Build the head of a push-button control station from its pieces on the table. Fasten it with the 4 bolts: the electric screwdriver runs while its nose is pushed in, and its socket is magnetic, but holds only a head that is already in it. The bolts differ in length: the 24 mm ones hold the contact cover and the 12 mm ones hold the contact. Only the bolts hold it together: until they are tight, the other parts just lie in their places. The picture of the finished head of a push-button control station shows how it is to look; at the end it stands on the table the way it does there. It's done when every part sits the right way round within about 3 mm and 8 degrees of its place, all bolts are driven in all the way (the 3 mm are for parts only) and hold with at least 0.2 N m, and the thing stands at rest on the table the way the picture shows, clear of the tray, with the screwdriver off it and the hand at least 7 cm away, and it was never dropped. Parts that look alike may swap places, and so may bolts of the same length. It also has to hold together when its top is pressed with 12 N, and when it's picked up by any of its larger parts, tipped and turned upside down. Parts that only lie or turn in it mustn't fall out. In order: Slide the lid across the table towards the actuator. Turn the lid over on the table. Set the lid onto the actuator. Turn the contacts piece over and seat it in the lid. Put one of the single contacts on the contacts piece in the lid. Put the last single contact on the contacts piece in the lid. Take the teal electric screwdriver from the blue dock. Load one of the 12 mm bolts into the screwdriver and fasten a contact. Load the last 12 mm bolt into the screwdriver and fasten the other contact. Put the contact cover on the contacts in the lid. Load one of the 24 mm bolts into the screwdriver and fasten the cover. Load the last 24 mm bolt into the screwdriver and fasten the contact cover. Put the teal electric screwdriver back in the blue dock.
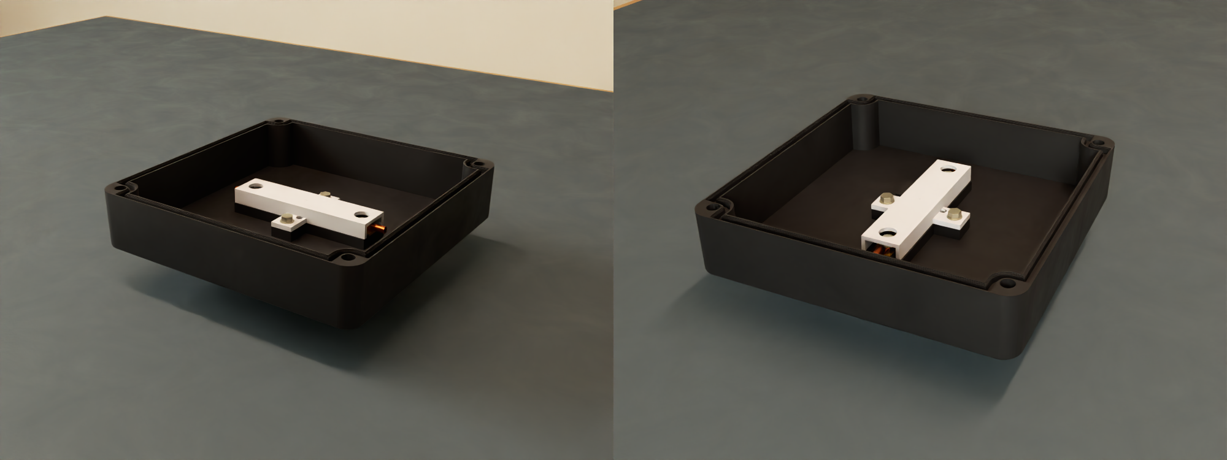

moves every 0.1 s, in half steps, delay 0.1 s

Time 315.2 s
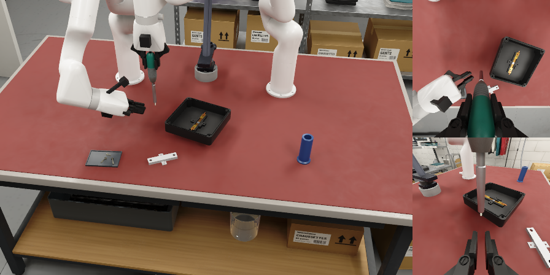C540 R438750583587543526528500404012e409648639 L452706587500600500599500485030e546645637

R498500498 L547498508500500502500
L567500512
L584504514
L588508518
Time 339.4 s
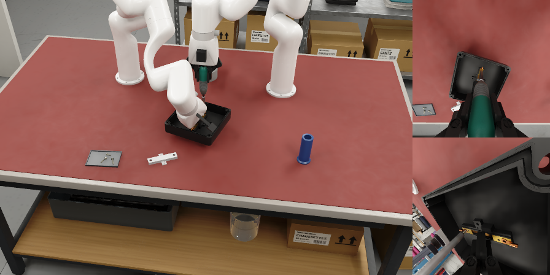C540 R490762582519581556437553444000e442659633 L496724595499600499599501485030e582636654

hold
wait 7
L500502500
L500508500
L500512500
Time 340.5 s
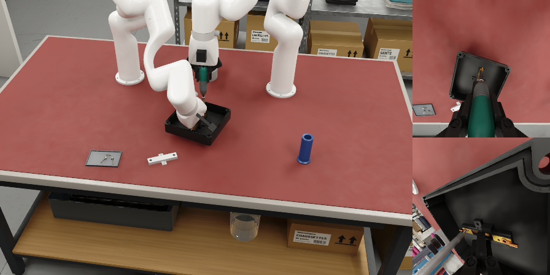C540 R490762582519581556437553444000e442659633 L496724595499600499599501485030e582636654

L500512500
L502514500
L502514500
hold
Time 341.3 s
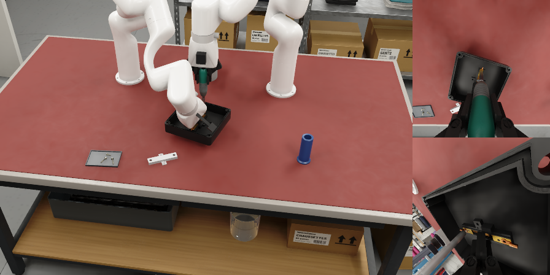C540 R490762582519581556437553444000e442658633 L496726595500600500599500485030e581636654

hold
L502512500
hold
L502514500
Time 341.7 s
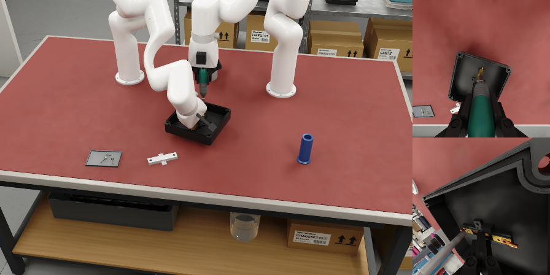C540 R490762582519581556437553444000e442659633 L496726595500600500599500485030e581636654

hold
hold
hold
L502512502
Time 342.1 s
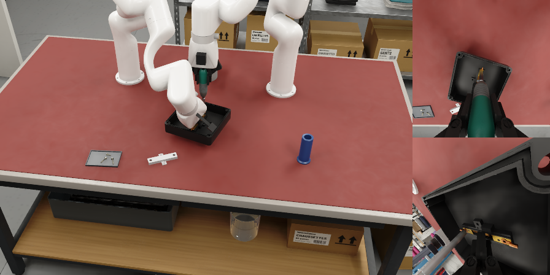C540 R490762582519581556437553444000e442659633 L496726595500600500599500485030e581636654

hold
L502514502
hold
hold
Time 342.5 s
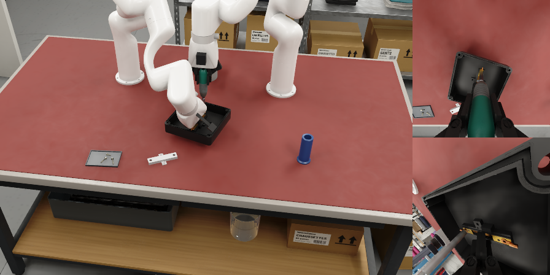C540 R490762582519581556437553444000e442659633 L496727595499600500599500485030e581636654

hold
hold
L502514502
hold
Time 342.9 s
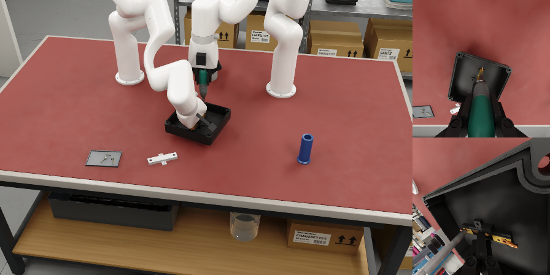C540 R490762582519581556437553444000e442659633 L496727595500600500599500485030e581636654

hold
hold
hold
L502514500
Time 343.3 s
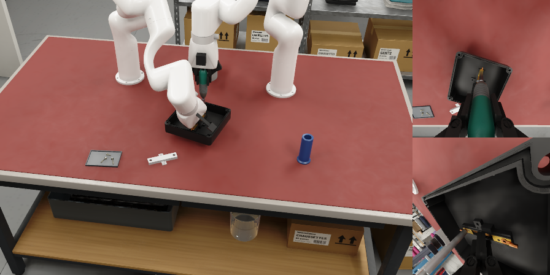C540 R490762582519581556437553444000e442659633 L496727595500600500599500485030e580636654

hold
hold
hold
hold
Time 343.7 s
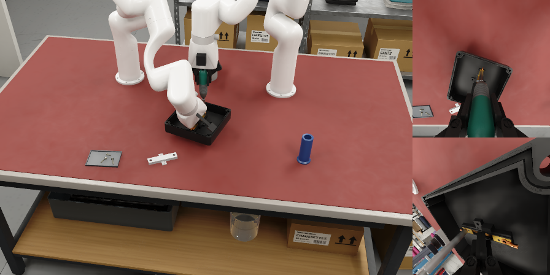C540 R490762582519581556437553444000e442659633 L496727595500600500599500486030e580636654

L502514502
hold
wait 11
Le487500515
hold
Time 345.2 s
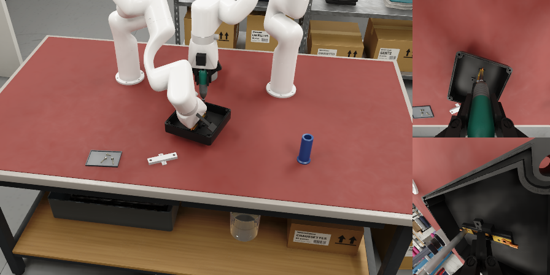C540 R490762582519581556437553444000e442659633 L496727595500600499599500485030e580636654

hold
hold
L502510502
L502506502
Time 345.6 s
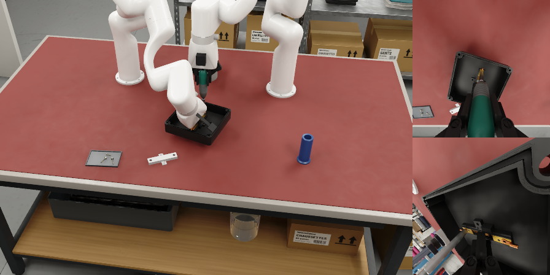C540 R490762582519581556437553444000e442659633 L496727595500600500599500485030e579636656

L502492502
L502474502
L502454502
R498508502500500502514 L500430500
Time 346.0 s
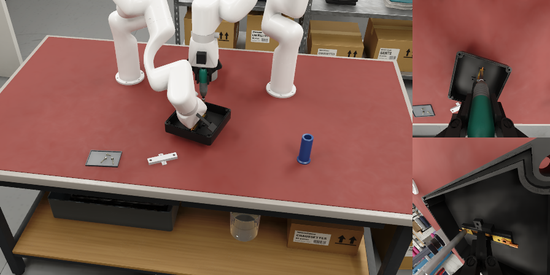C540 R490762582519581556437553444000e442659633 L496725595499600499599501485030e580636657

R498502502500500500508 L500436500
R498492500500500500512 L502454500
R497474494 L500472500
R495452484
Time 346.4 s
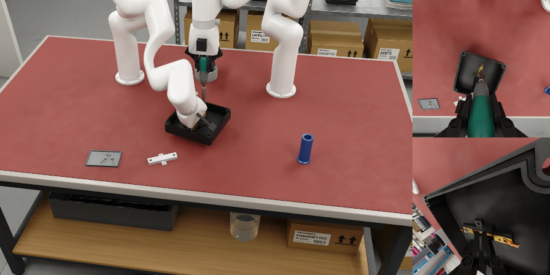C540 R490762582519581555437553443006e442658633 L496714595499600499599501485030e582636658

R494438476
R492438477
R494444478 L500498500
R494458482
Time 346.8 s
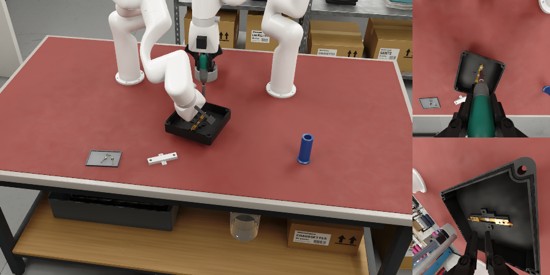C540 R489750579519581555437553443012e440656634 L496712595499600499599501485030e582636658

R495478490
hold
hold
hold
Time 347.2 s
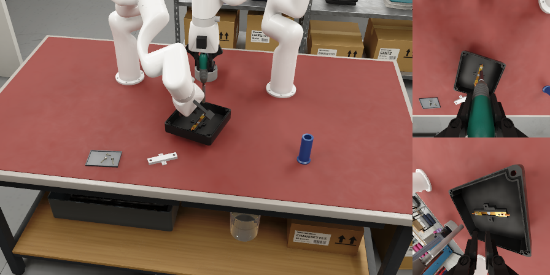C540 R488744576519581555437553443012e439656634 L496712595499600499599501485030e582636658

hold
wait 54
R496500498500504502503
R488502497499510506503
R473506490497520514503
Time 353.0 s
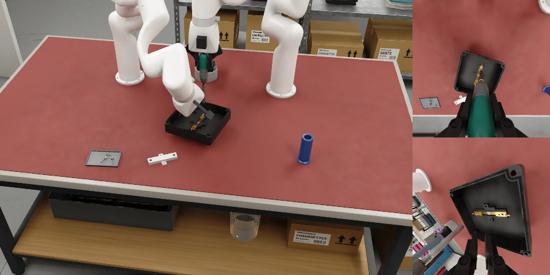C540 R488744576519581555436553444012e439656634 L496712595499600499599501485030e582636658

R458510484496534524495
R440516479497550532500
R423518473494566541500
R413520472492574545500e494480527
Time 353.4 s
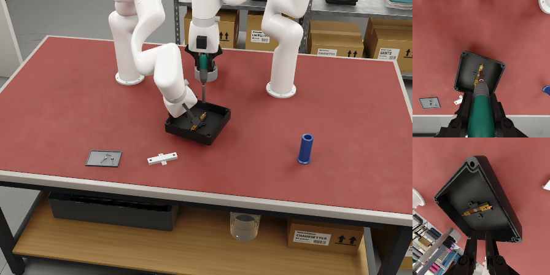C540 R479746573518585549416539462010e437654636 L496712595499600499599501485030e582636658

R411520468492580545500
R407522466492582541500
R407520466490584539500
R407520466487586535500
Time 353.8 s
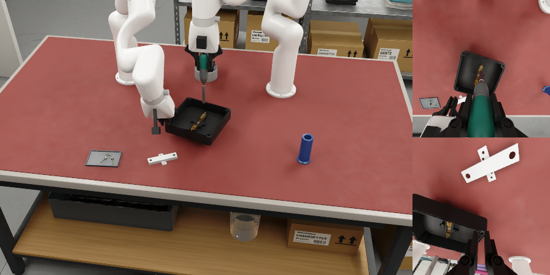C540 R459751566513593535402508517010e436650640 L496712595499600499599501485030e582636658

R409522468487586531500
R406522464487588529500
R409522466484588526500e506500503
R411524468484586522500
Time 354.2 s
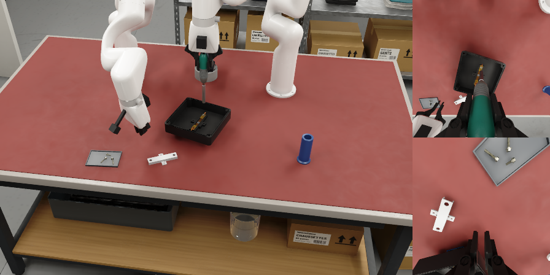C540 R439755559508598520433491574010e434648643 L496712595499600499599501485030e582636658

R419524469484580518500
R427524473485572513500
R440524479487558509500
R459520486490540505500
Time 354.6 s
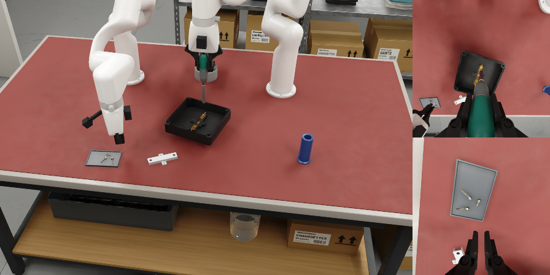C540 R421761552502600506489495599010e436650641 L496712595499600499599501485030e582636658

R477514490494522505500
R491508495496508502500
R500504498
hold
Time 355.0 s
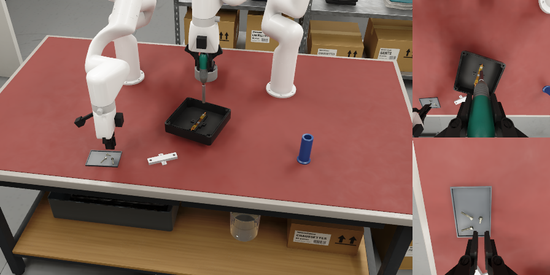C540 R416764550500600501509499600010e437651639 L496712595499600499599501485030e582636658

R500500500500500500500
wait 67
R500502500
R500510500
R500520500500502500500
R502528500
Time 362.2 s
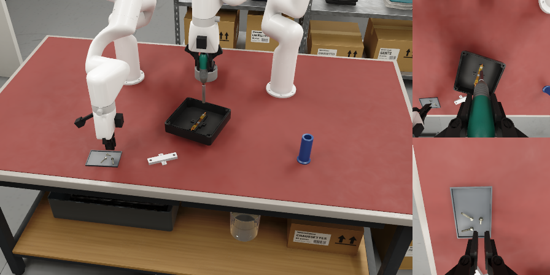C540 R415765550500600500509500600010e437651639 L496712595499600499599501485030e582636658

R500530500500502500500
R500528500500502500500
R498524500
R500518500
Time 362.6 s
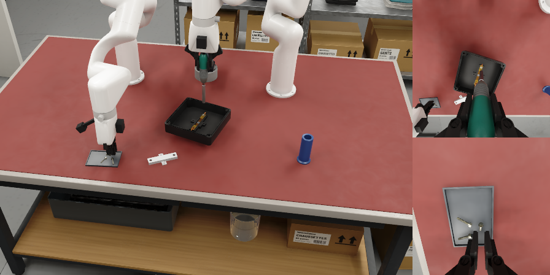C540 R415771550500600501510499599010e438654636 L496712595499600499599501485030e582636658

R500512500
R500510500
R500506500
hold
